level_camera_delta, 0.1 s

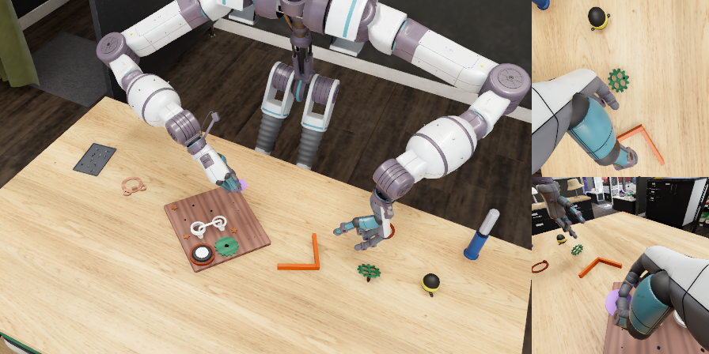R -25 1245 1148, 56 82 14, 26 -1 -97, 0, tips 25 48 133, 27 70 135, 9 55 79. L 314 1234 937, -72 70 -2, -70 -72 -3, 56, tips 21 -5 153, 21 -110 155, 9 -54 92. Base. Camera 2149, 4 72 69, 100 -5 0

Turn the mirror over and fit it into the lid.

R488518524495495518500t500505498i501496497m500500500 L528518494501499480501t500500500i500500500m500500500 B500500500
